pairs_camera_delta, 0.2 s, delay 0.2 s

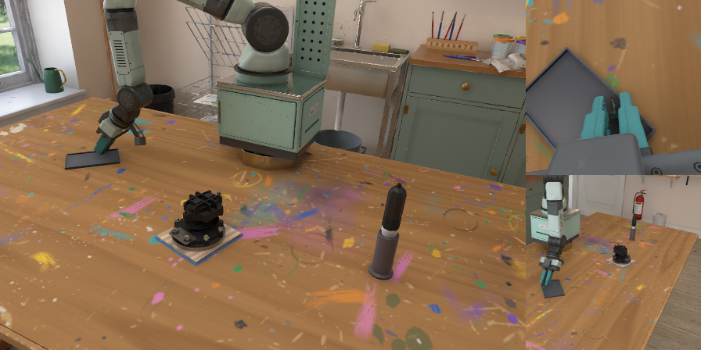R -484 -83 1239, -61 59 53, 30 -44 85, 16. Camera 545, 3 -88 -47

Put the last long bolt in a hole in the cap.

position x=+0 y=-1 z=+0 grip=-16
